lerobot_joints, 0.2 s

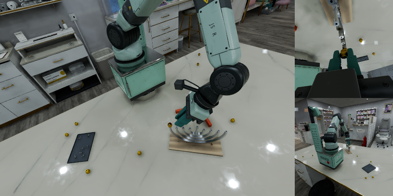R joints -21 48 -19 101 -8 57 -36, 414 -49 919, -35 -38 -85, 73 -68 0, 17. Camera 637 -253 1330, -67 29 -68, 51 84 -15
{"j1.pos": -21.1, "j2.pos": 48.4, "j3.pos": -18.6, "j4.pos": 100.7, "j5.pos": -7.6, "j6.pos": 56.8, "j7.pos": -35.9, "grip.pos": 19}

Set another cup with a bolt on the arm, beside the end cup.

{"j1.pos": -20.7, "j2.pos": 48.8, "j3.pos": -18.6, "j4.pos": 102.1, "j5.pos": -7.8, "j6.pos": 54.9, "j7.pos": -35.9, "grip.pos": 15}
